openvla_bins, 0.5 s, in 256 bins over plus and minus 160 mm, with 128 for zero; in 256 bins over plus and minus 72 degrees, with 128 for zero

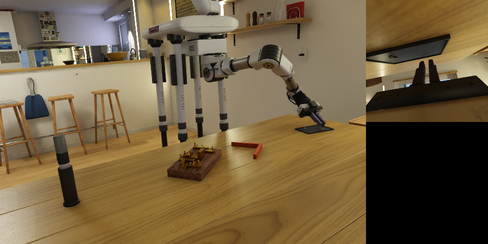R 677 5 1291, 29 72 -63, 95 -14 28, 10. Base. Camera 399, -7 -97 -24

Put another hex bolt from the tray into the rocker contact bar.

129 138 130 128 128 128 24 128 128 128
